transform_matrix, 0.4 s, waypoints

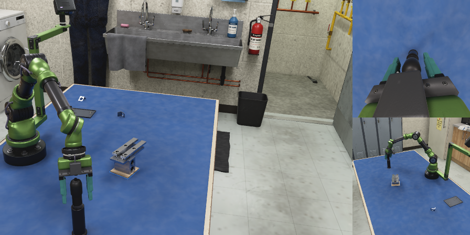R 399 -391 145, 15 -31 -94, -90 -43 0, 64. Camera 770 -1210 832, -10 90 -42, 99 14 6
matrix: 0.407 -0.902 0.145 0.399 -0.847 -0.432 -0.310 -0.391 0.343 0.003 -0.939 0.145; gripper: 0.064

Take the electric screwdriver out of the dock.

matrix: 0.406 -0.902 0.150 0.399 -0.846 -0.433 -0.311 -0.391 0.346 -0.001 -0.938 0.146; gripper: 0.017
